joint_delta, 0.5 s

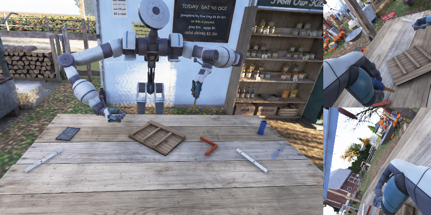R joints 76 70 -99 111 74 35 84, 608 -190 161, 18 98 8, 98 -17 -12, 0, tips 24 50 133, 28 65 135, 9 55 82. L joints 93 73 -64 126 80 -67 16, 596 272 318, -5 5 -100, -81 58 7, 22, tips 22 -31 153, 33 -74 154, 10 -72 154. Torso joints 480. Base. Camera 1712 -74 750, -90 10 -43, 8 100 5

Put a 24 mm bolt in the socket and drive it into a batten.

R502502501502500499499500t500503499i500498500m500500500 L533363485501483461513485t501475493i498513495m499513494 T499 B500500500
